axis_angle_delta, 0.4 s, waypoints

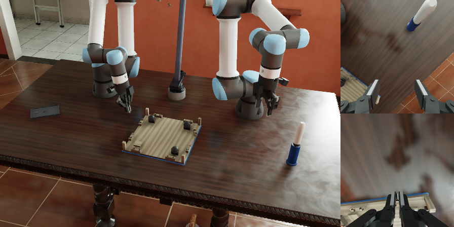R 312 -184 85, 5 19 -98, -97 23 -1, 6. L 469 469 296, -1 0 -100, 77 64 -1, 63. Camera 1724 401 1075, -80 -20 -56, -25 97 1

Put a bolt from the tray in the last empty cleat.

right position: -0.1 5.6 -0.8; rotation: 0.74 -0.09 0.66 13.1; gripper: 0.0
left position: 0.0 0.0 0.0
